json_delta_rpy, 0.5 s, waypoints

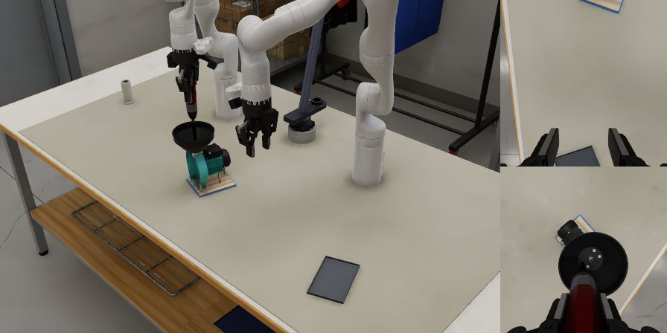R 444 -52 326, 0 2 -100, 87 50 1, 30. L 472 260 280, 0 0 -100, -100 0 0, 51. Camera 1416 1238 1095, -57 -61 -54, -71 70 -4

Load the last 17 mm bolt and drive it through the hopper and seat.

{"right": {"position": {"x": 0.0, "y": 0.0, "z": -4.0}, "rotation": {"roll": -0.1, "pitch": -0.1, "yaw": 0.5}, "grip": 0.23}, "left": {"position": {"x": 0.5, "y": -0.7, "z": -0.2}, "rotation": {"roll": -0.2, "pitch": 0.2, "yaw": 0.1}}}
